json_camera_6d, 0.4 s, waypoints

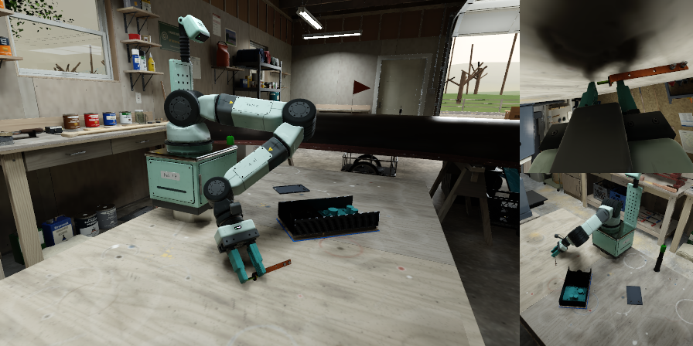R -18 233 657, 41 80 -45, 84 -13 52, 37. Camera 418, 1 -97 -26
{"arm": {"position": [-0.018, 0.233, 0.657], "rotation": [-0.357, 0.589, 0.725, 0.842, -0.134, 0.523], "gripper": 0.037}}

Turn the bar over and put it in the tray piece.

{"arm": {"position": [-0.019, 0.233, 0.657], "rotation": [-0.357, 0.589, 0.725, 0.841, -0.134, 0.523], "gripper": 0.032}}
